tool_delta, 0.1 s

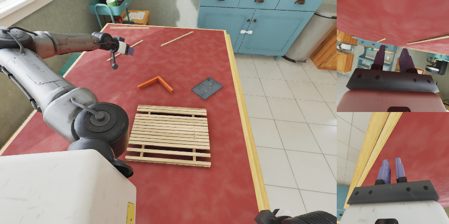R 242 484 -33, 1 100 -1, -79 0 -61, 16. L -223 457 757, 45 64 62, -85 8 52, 36. Base. Head 85 54. Camera 548, 0 81 59, 100 0 0

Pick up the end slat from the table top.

R500500499500500500500 L510540485502494505500 B500500500 E499500
